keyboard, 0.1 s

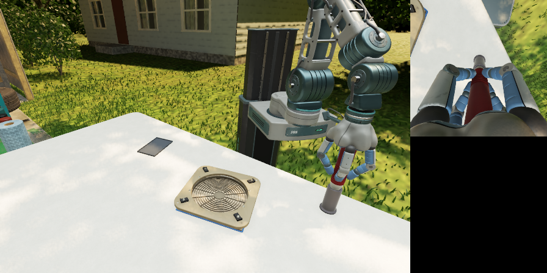R 380 379 503, -1 100 -1, 87 0 -49, 27, tips 0 -21 156, 23 0 156, 0 25 156, -22 0 157. Base. Camera 523, 0 47 88, 100 0 0

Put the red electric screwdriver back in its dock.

> r2 x15 index 0 0 1
